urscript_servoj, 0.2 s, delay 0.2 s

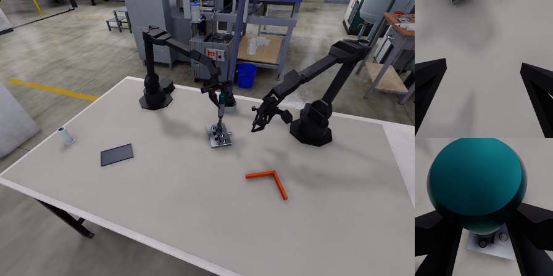R joints 81 11 93 -30 48 50, 217 21 178, 44 43 -78, 71 -71 1, 31. L joints 50 -10 125 14 51 -47, 238 192 113, 1 -32 -95, -100 0 -1, 66. Camera 967 231 738, -66 -25 -71, -34 94 -2
servoj([1.4075, 0.1954, 1.6199, -0.5202, 0.8298, 0.8740]) # right
rq_move(137) # right
servoj([0.8798, -0.1793, 2.1875, 0.2524, 0.8935, -0.8240]) # left
rq_move(0) # left

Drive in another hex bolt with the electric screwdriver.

servoj([1.4070, 0.1970, 1.6219, -0.5206, 0.8299, 0.8739]) # right
rq_move(156) # right
